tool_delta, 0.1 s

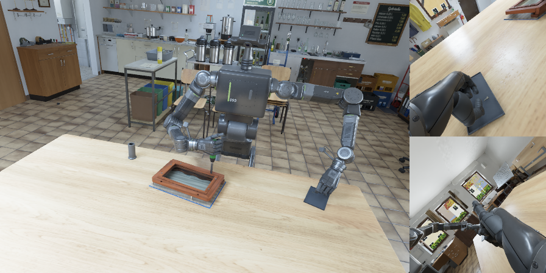R 142 553 1061, 92 -5 40, 38 -18 -91, 0, tips 66 95 79, 22 37 66, 5 33 61, -11 31 61, -27 35 68. L 615 754 965, -17 98 12, 61 1 79, 3, tips 18 -33 107, 18 -60 108, 6 -43 74, -10 -40 66, -21 -39 60. Base. Camera 779, 3 45 89, 100 -7 0

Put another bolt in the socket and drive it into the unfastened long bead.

R496500500499502501500t498501500i500501497m500504494r499503495l501501496 L501500503500500501499t500500500i500500500m500500499r500500500l501500500 B500500500
